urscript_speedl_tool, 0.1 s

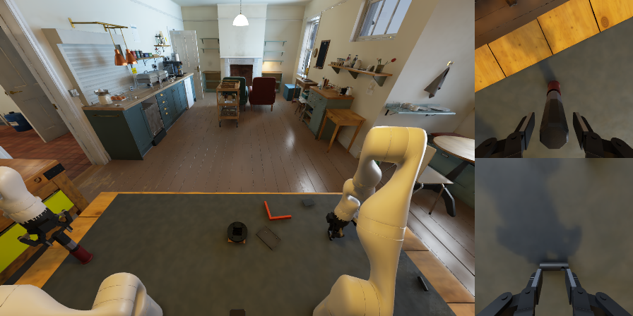R 499 794 459, 0 100 0, -21 0 -98, 34. L -729 629 346, 0 100 0, 43 0 91, 57. Camera 843, 0 58 82, 100 0 0

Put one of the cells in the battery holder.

speedl(in_tool([-0.003, -0.005, 0.027, 0.00, 0.00, 0.00]), a=5) # right
rq_move(153) # right
speedl(in_tool([-0.002, -0.001, -0.099, 0.00, 0.00, 0.00]), a=5) # left
rq_move(86) # left
